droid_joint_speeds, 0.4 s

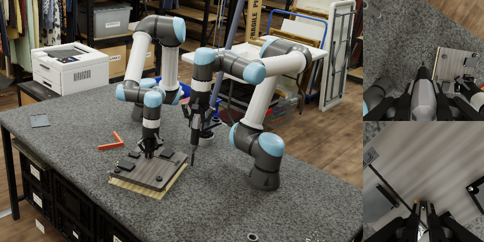R joints 37 18 111 129 90 142, 407 7 83, 1 1 -100, 96 -27 1, 11. L joints 4 -18 106 88 90 34, 408 262 345, 1 0 -100, 50 -87 0, 32. Camera 1482 1122 1032, -67 -59 -44, -69 72 9

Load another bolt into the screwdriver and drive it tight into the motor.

[0.00, -0.06, -0.01, -0.08, 0.01, 0.00, 0.88, 0.00, 0.00, 0.00, 0.00, 0.00, 0.00, 0.74]
